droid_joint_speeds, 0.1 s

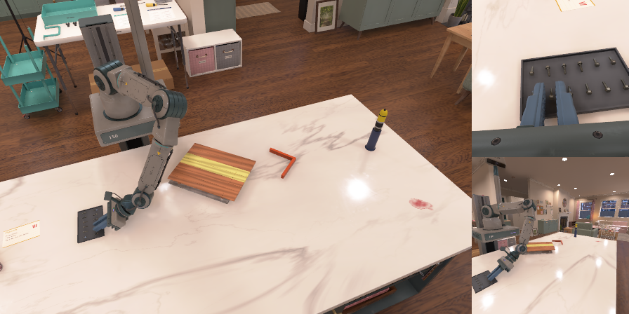R joints -27 79 -34 105 -45 32 -26, 476 -209 23, -11 -86 -50, -99 13 0, 12. Torso joints 593. Base. Camera 1300 31 1047, -66 26 -70, 38 92 -1

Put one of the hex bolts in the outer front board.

[0.01, 0.04, 0.02, -0.04, 0.01, 0.01, 0.01, 0.89, 0.000, 0.000, 0.000, 0.00]
